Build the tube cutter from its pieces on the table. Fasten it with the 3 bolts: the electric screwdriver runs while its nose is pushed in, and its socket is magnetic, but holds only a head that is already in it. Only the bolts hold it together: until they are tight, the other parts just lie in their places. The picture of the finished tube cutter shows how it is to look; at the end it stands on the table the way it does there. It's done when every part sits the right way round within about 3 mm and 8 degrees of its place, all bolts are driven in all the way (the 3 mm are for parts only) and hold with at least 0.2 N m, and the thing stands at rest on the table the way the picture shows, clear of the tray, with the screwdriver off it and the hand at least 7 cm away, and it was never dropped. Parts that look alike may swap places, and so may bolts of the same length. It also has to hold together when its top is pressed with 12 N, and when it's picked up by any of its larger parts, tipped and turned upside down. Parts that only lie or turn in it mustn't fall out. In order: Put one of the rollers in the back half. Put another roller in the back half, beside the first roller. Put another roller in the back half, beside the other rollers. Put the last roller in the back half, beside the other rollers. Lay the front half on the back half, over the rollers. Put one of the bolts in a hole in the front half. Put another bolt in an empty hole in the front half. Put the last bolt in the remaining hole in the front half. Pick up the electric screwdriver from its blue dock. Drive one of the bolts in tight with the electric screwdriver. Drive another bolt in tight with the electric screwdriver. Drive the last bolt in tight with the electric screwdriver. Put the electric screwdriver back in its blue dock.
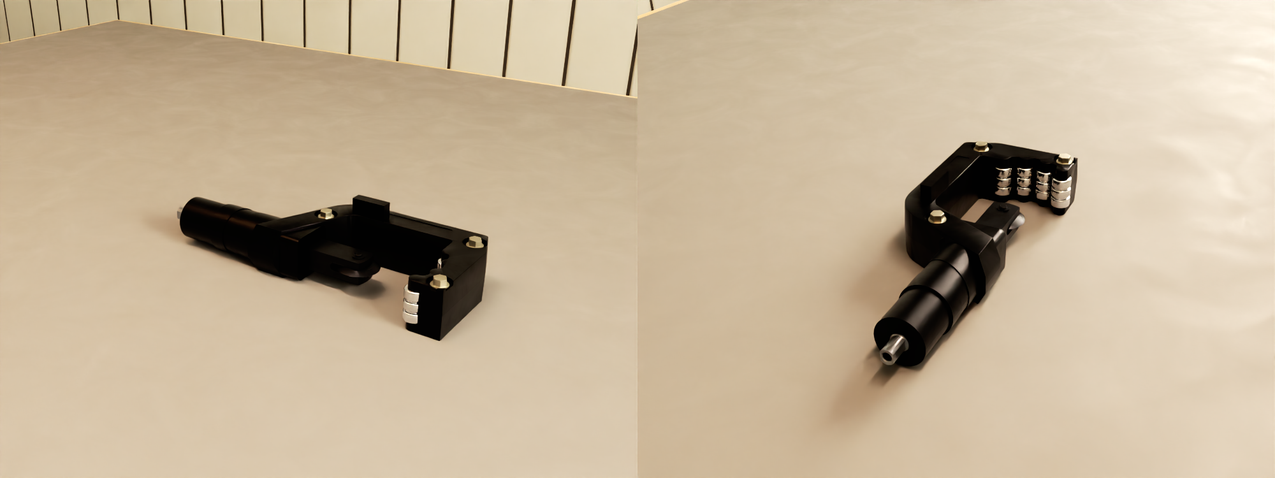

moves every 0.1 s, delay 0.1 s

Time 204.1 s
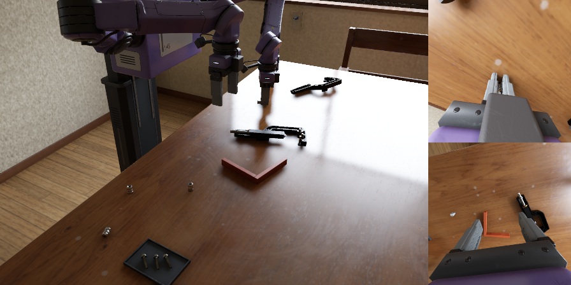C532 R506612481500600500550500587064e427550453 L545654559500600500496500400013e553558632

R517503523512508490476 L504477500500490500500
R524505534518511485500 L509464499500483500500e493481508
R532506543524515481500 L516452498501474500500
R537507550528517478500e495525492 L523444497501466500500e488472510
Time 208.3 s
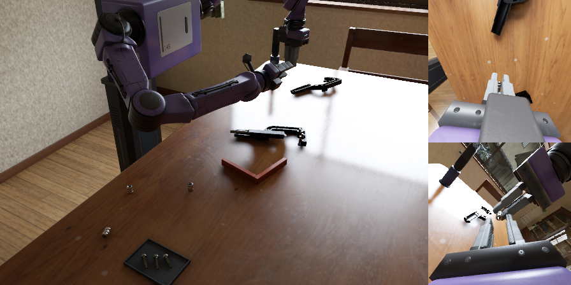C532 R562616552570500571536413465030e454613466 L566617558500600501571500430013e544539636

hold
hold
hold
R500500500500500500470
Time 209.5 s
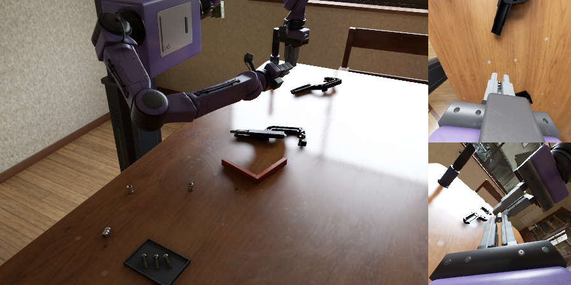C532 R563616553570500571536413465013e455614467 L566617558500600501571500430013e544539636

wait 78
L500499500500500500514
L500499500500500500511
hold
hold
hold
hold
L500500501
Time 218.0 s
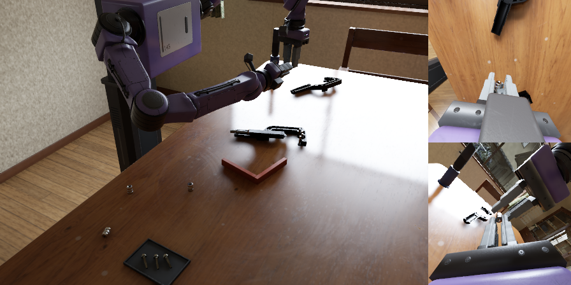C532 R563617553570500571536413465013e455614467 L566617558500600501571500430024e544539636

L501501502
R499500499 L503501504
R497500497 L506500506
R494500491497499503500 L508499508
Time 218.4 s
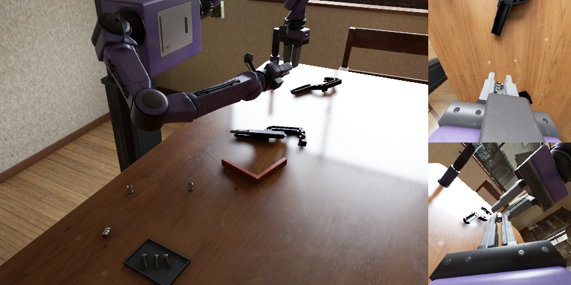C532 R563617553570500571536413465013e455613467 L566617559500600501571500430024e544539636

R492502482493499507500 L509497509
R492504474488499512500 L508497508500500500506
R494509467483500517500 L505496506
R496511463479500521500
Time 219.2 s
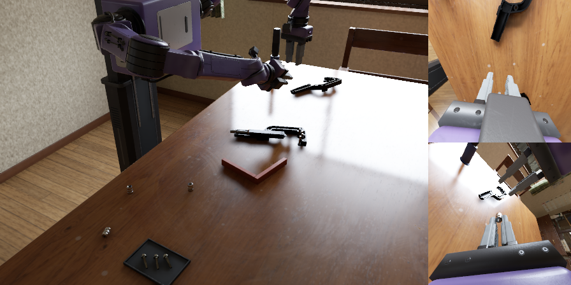C532 R560621538562542566562422492013e459574458 L569616562500600501571500430030e544539639

R508514441466501532500
R508513440466501532500
R508512441466501532500
R506512444467501531500 L500500500
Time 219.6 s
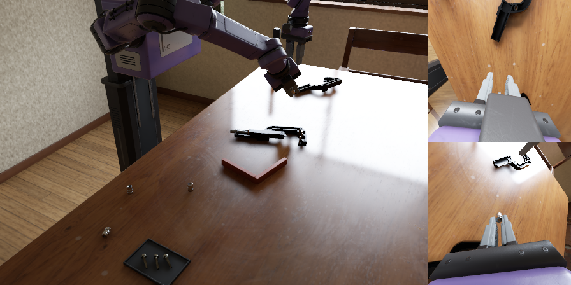C532 R563626521543578545583447514013e466548470 L569616562500600501571500430030e544540639

R505512448468500531500
R504514453469500529500
R503517460474499525500
R503521468479499520500
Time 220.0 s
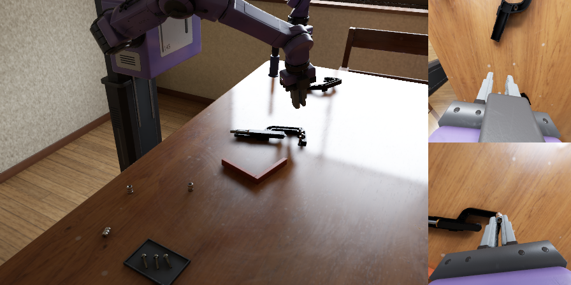C532 R565630504515598516595482525013e477544486 L569616562500600501571500430030e544540639

R503525477486499513500
R503528485e517530510
R502526492
R500521496
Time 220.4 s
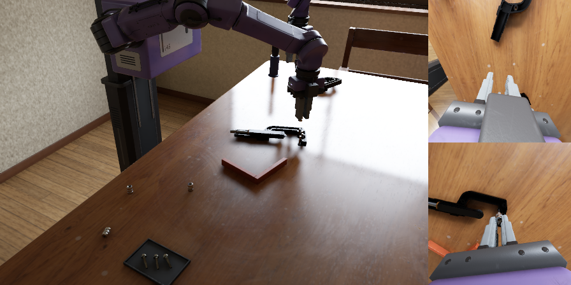C532 R566637497501600501596499527013e486553495 L569616562500600501571500430030e544540639

hold
hold
hold
R500501500500500501500
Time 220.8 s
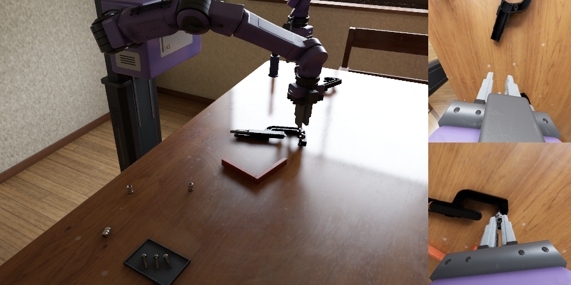C532 R566641496500600501596500527013e487556494 L569616562500600501571500430030e544540639

hold
hold
hold
hold
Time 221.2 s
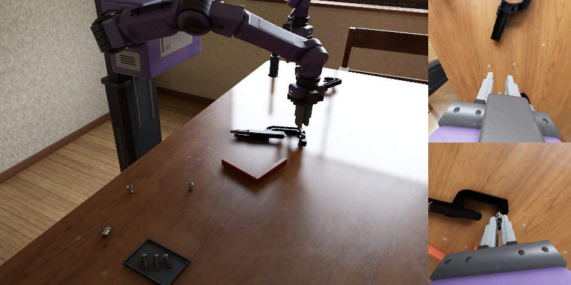C532 R566641496499600501596500527013e487557495 L569616562500600501571500430030e544540639

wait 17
R500500499499500500500
R500501498
R500502498498500500500
hold
R500503499
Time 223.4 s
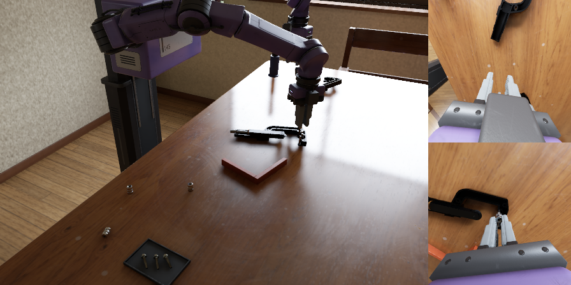C532 R566642496499600500596501527013e487557495 L569616562500600501571500430030e544540639

R500503500
R500503500
R500503500
R499504500
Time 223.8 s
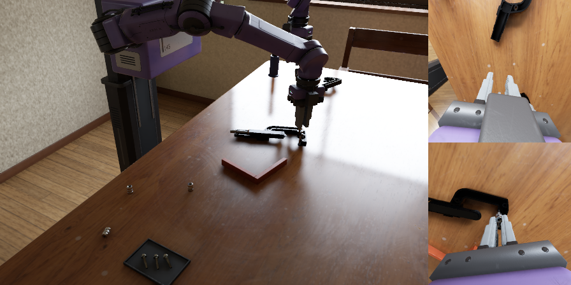C532 R566642496499600499596501527013e488558495 L569616562500600501571500430030e544540639

hold
R500504500
R500503499
R500502501
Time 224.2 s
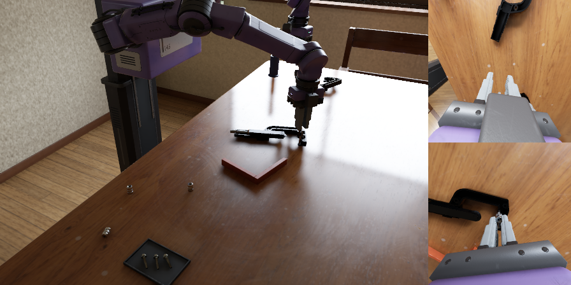C532 R566644496499600499596501527013e488558495 L569616562500600501571500430030e544540639

R499502502
R500501500
R500501499
R500502499
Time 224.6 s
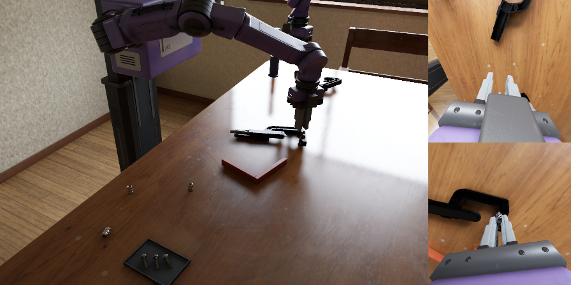C532 R566644496499600499596501527013e488558495 L569616562500600501571500430030e544540639

R499504500
R499506500
R499508500
R499508500500500500500
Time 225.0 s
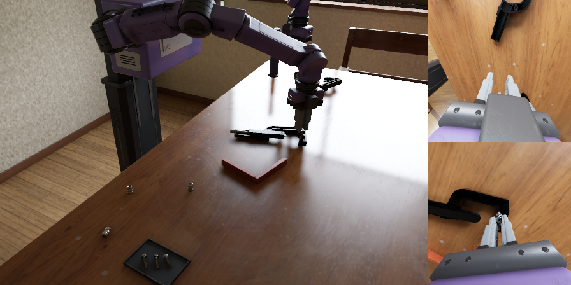C532 R566645496500600499596501527013e488559495 L569616562500600501571500430030e544540639

R499508500
R500508500
R500508500
hold
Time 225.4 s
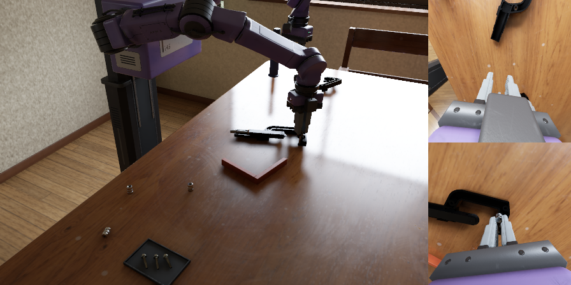C532 R566648496500600499596501527013e488560495 L569616562500600501571500430030e544540639

hold
hold
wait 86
R500501500500500500514
R500501500500500500505
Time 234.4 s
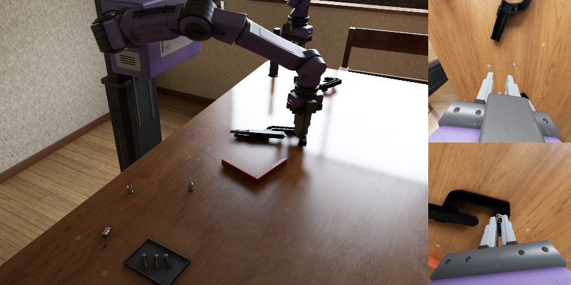C532 R566649496500600499596501527013e489561496 L569616562500600501571500430030e544540639

hold
hold
R500498500
R500497500
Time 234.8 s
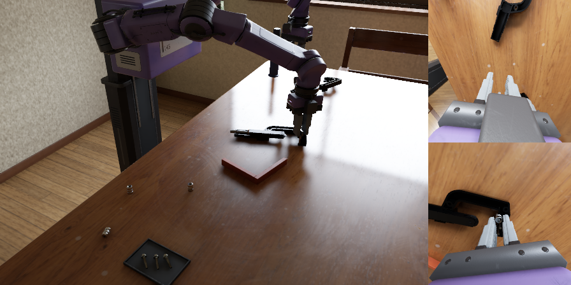C532 R566649496499600499596501527018e489561496 L569616562500600501571500430030e544540639

R500491500
R500482500
R500471501
R500459501
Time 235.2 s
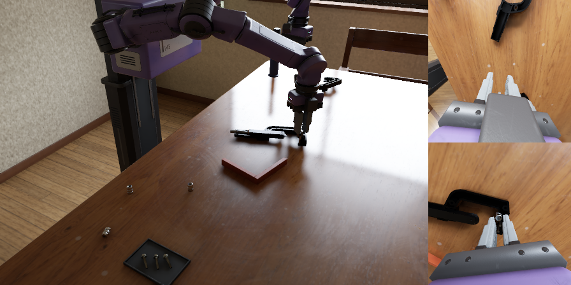C532 R566646496500600499596501527018e488560496 L569616562500600501571500430030e544540639

R501450501
R501444501e491475499
R500444501
R500447500
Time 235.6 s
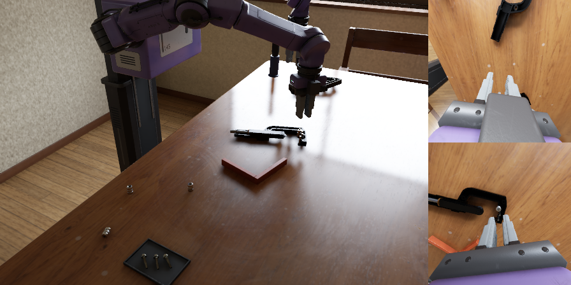C532 R566632496500600499596500527018e486553496 L569616562500600501571500430030e544540639

R499456500
R499468500
R499480500
hold
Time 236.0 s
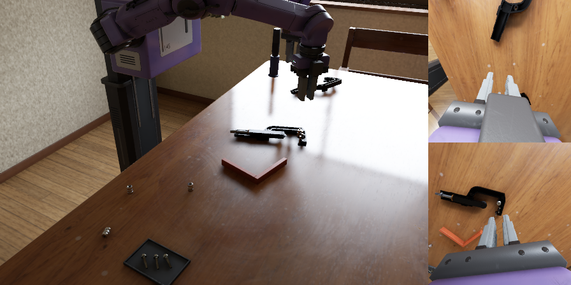C532 R566619496500600499596500527018e484547496 L569616562500600501571500430030e544540639

hold
R500498500
hold
hold
hold
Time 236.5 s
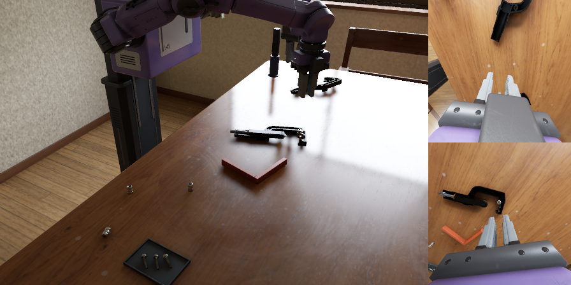C532 R566617496500600499596501527018e483546496 L569616562500600501571500430030e544540639

R499500499 B500500497
R496500495500501500500 L499500495500501500500 B500500486
R489500485500503500500 L497500484500503500500 B500500467
R479500471500507500500 L493500470500506500500 B500500448
R470500461501509500500 L489499459501509500500e502501464 B500500436
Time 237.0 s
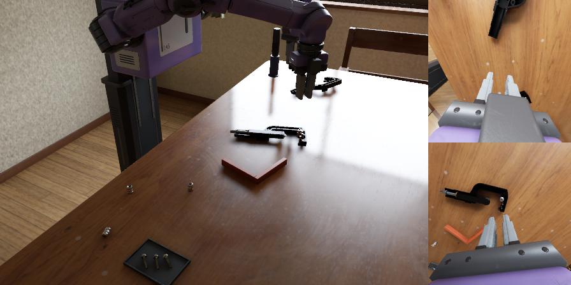C532 R562617491499600499597501523018e480545494 L568616556500600500568500427030e546539634

R466501462501509500500 L486500459501509499500 B500500433
R472500474500507500500 L488499469500507499500 B500500437
R486499490500503500500 L493500487 B500500448
R505498506499499500500 L502499506499499500500 B500500465
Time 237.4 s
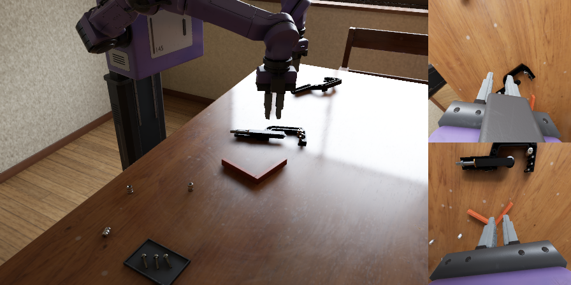C532 R534617460500600500600500497018e456540483 L557616522501600502547501412030e552539604

R523499518500495500500e516512507 L512500523499495500500e506501522
R536500527500492500500 L520500534499492500500
R539500530500491501500 L521500537499491501500
R531500525 L516500530500493501500
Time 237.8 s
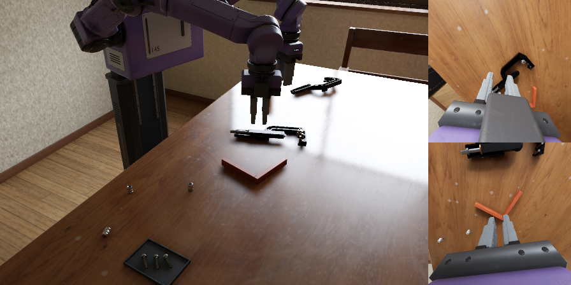C532 R529617457500600500600500493018e452542483 L554616518501600501544500410030e554539600

R519500516500495500500 L508500519
R509500507 L503500509501498500500
hold
hold
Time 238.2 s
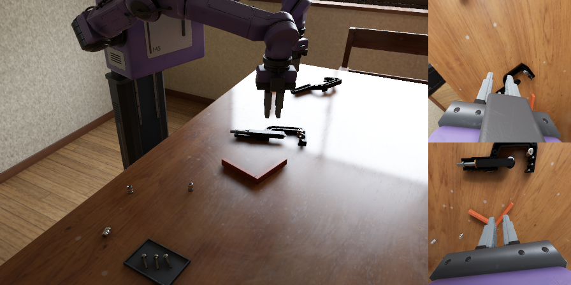C532 R537617464499600500600501499018e458546487 L558616526500600500549500413030e555540608

hold
hold
hold
hold
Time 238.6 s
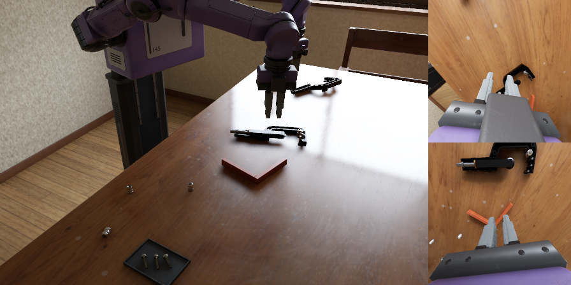C532 R538617464499600500600501500018e458546487 L559616527500600501550500413030e555539608

hold
hold
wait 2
R500500500500500500512
R497501498
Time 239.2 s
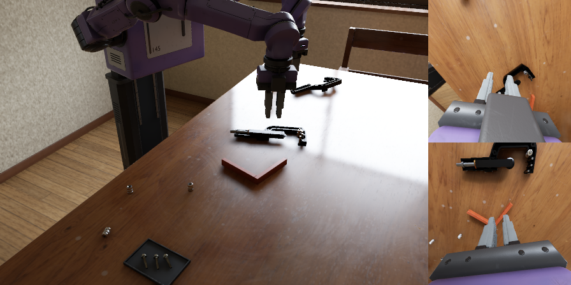C532 R538617464499600500600501500019e458546487 L559616526500600501550500413030e555539608

R493503496500501500500
R483506489
R472510482500503500500
R459513474500504500500
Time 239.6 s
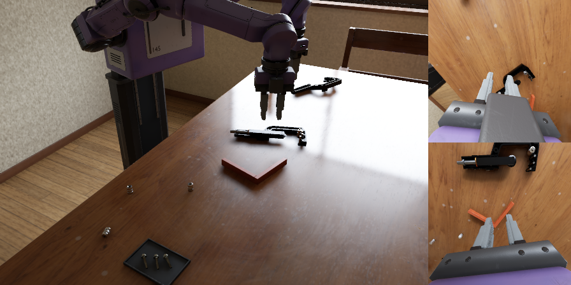C532 R535618463499600500600501500030e457545486 L559616527500600501550500413030e555539608

R450516469500505500500
R444517467500505500500e459483475
R442517466501505500500
R440517465501505500500
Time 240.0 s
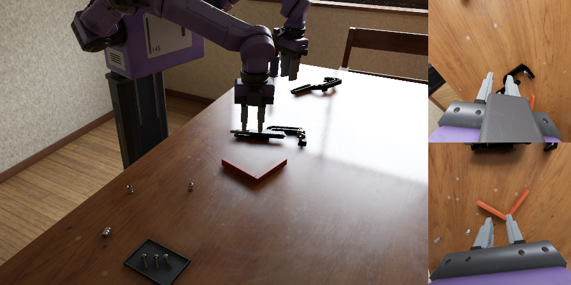C532 R521623453500600499600500495030e448540480 L559616526500600501550500413030e555539608

R439517465501505500500
R438517465500505500500
R440517466500505500500e458497482
R444520468500505500500
